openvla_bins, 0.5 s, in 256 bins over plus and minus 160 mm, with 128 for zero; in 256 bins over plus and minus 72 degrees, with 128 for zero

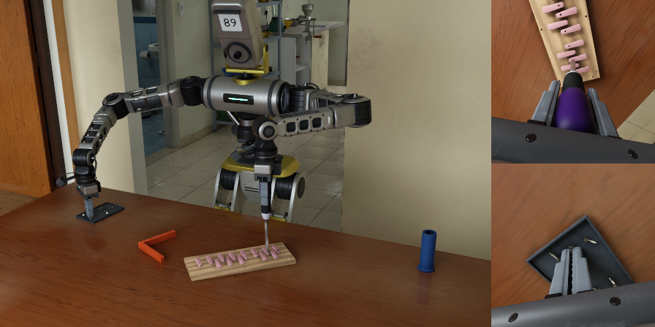R -551 177 2003, 2 95 33, -52 -27 81, 2. L 59 100 1632, 3 94 33, 20 -33 92, 34. Base. Camera 829, -2 -94 -33

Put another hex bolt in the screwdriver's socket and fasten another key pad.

128 128 128 128 128 128 9 127 129 127 128 128 128 56 128 128 128
